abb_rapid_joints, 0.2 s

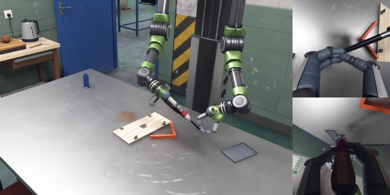R joints -25 15 55 84 -57 118, 438 161 178, -37 64 -67, -58 -73 -37, 19, tips 0 -18 145, 12 19 146, -12 17 145. L joints 42 -8 68 57 -94 22, 375 259 65, 47 -31 -83, -7 -95 31, 0, tips 0 4 128, 12 -3 130, -12 -3 130. Torso joints 827. Base. Camera 1408 800 836, -67 -59 -46, -67 75 2
T_ROB_R: MoveAbsJ [-25.1,14.7,55.3,83.6,-56.7,118.0], vmax, fine, tool0;
T_ROB_R: g_MoveTo 18.8;
T_ROB_R: Set_thumb [0.0,-17.8,144.5];
T_ROB_R: Set_index [11.5,18.8,146.0];
T_ROB_R: Set_middle [-11.5,17.5,145.4];
T_ROB_L: MoveAbsJ [42.2,-8.3,68.2,57.2,-93.9,22.2], vmax, fine, tool0;
T_ROB_L: g_MoveTo 0.0;
T_ROB_L: Set_thumb [0.0,4.2,127.9];
T_ROB_L: Set_index [11.5,-2.6,129.9];
T_ROB_L: Set_middle [-11.5,-3.3,130.4];
Set_torso [826.7];
Set_base [0.0,0.0,0.0];

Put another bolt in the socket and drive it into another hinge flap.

T_ROB_R: MoveAbsJ [-25.2,15.0,54.8,83.8,-57.3,117.3], vmax, fine, tool0;
T_ROB_R: g_MoveTo 3.9;
T_ROB_R: Set_thumb [0.0,0.3,137.3];
T_ROB_R: Set_index [11.5,1.5,138.9];
T_ROB_R: Set_middle [-11.5,0.8,138.6];
T_ROB_L: g_MoveTo 0.6;
T_ROB_L: Set_thumb [0.0,2.5,126.7];
T_ROB_L: Set_index [11.5,-2.0,128.8];
T_ROB_L: Set_middle [-11.5,-0.6,129.1];
Set_base [-0.1,-0.2,0.0];
